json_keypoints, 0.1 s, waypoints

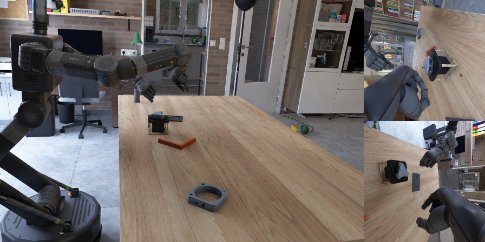R 679 -201 251, 56 18 -81, -43 90 -10, 11, tips 15 29 125, 15 66 125, 6 43 74, -10 40 66, -22 39 60. L 557 21 130, 66 -5 -75, -2 100 -9, 0, tips 18 -40 106, 19 -54 107, 7 -44 68, -10 -42 60, -21 -40 55. Base. Camera 368 -1547 536, 21 93 -31, 98 -20 5
{"right": {"points": [611.6, -223.0, 348.0, 685.5, -215.2, 252.5, 672.3, -187.4, 249.5], "thumb": [15.2, 28.6, 124.7], "index": [15.4, 65.8, 125.5], "middle": [6.4, 43.3, 74.3], "ring": [-10.4, 40.5, 66.1], "little": [-21.6, 39.0, 59.5]}, "left": {"points": [477.1, 26.8, 219.8, 556.5, 30.6, 129.3, 556.9, 10.6, 131.1], "thumb": [17.9, -40.5, 105.6], "index": [18.8, -54.5, 107.3], "middle": [6.8, -43.8, 67.8], "ring": [-9.8, -41.5, 60.1], "little": [-21.4, -40.2, 54.6]}, "base": [0.0, 0.0, 0.000]}

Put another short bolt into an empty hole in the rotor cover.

{"right": {"points": [611.3, -224.0, 347.6, 685.4, -216.0, 252.2, 672.1, -188.0, 249.4], "thumb": [15.3, 28.6, 124.7], "index": [15.3, 65.5, 125.4], "middle": [6.4, 43.4, 74.5], "ring": [-10.5, 40.2, 65.9], "little": [-21.0, 38.9, 59.4]}, "left": {"points": [453.7, -20.4, 209.9, 556.1, -24.9, 146.8, 553.9, -45.5, 148.0], "thumb": [18.1, -42.3, 104.6], "index": [18.9, -52.2, 106.0], "middle": [6.8, -43.9, 67.3], "ring": [-9.9, -41.3, 59.1], "little": [-21.5, -41.0, 53.1]}, "base": [0.1, -0.1, 0.000]}
